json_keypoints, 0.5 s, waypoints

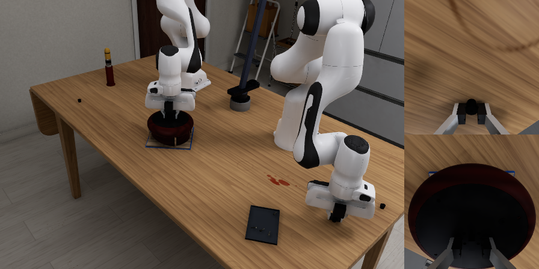R 430 4 105, 1 0 -100, -70 71 -1, 26. L 329 735 19, 0 1 -100, -50 87 0, 15. Camera 1236 1090 859, -57 -63 -53, -75 66 3
{"right": {"points": [429.5, 4.5, 224.9, 446.6, -12.3, 105.0, 414.0, 20.6, 104.7]}, "left": {"points": [329.4, 734.2, 138.9, 320.6, 750.0, 19.0, 338.1, 719.6, 18.8]}}

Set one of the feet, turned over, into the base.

{"right": {"points": [430.4, 1.0, 249.6, 447.3, -13.7, 129.4, 415.9, 20.4, 129.8]}, "left": {"points": [340.3, 721.2, 163.7, 332.5, 734.9, 43.8, 347.8, 708.5, 43.6]}}
